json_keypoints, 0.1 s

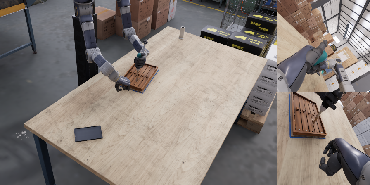R 519 -358 62, 0 0 -100, 48 88 0, 4, tips 18 33 106, 18 61 108, 6 44 75, -10 40 66, -21 39 60. L 484 -212 216, -29 -92 25, -96 28 -8, 0, tips 65 -96 78, 21 -39 83, 5 -30 71, -11 -28 65, -29 -47 75. Base. Camera 1277 -1450 1115, -40 68 -62, 83 55 7
{"right": {"points": [518.8, -358.2, 182.5, 513.3, -368.7, 62.5, 524.6, -347.8, 62.5], "thumb": [17.5, 33.5, 106.3], "index": [18.3, 60.8, 107.9], "middle": [6.3, 43.7, 74.6], "ring": [-9.6, 40.0, 66.3], "little": [-21.2, 39.1, 59.6]}, "left": {"points": [519.2, -101.5, 186.0, 474.6, -209.3, 215.6, 493.7, -215.0, 217.2], "thumb": [65.1, -96.4, 77.9], "index": [20.9, -38.8, 83.1], "middle": [5.1, -30.3, 71.2], "ring": [-10.5, -28.2, 65.3], "little": [-28.9, -46.9, 75.5]}, "base": [0.0, 0.0, 0.000]}

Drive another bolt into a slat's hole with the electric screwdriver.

{"right": {"points": [518.7, -358.2, 182.6, 513.2, -368.7, 62.5, 524.7, -347.7, 62.6], "thumb": [17.2, 33.8, 106.4], "index": [18.1, 60.0, 107.7], "middle": [6.3, 43.8, 74.7], "ring": [-9.6, 40.0, 66.4], "little": [-21.1, 39.1, 60.4]}, "left": {"points": [519.3, -100.9, 187.8, 474.8, -208.7, 217.7, 493.9, -214.3, 219.2], "thumb": [64.7, -95.4, 79.7], "index": [21.4, -39.4, 78.2], "middle": [5.0, -32.4, 65.7], "ring": [-10.7, -29.7, 62.2], "little": [-28.9, -46.7, 74.2]}, "base": [0.1, -0.2, 0.000]}
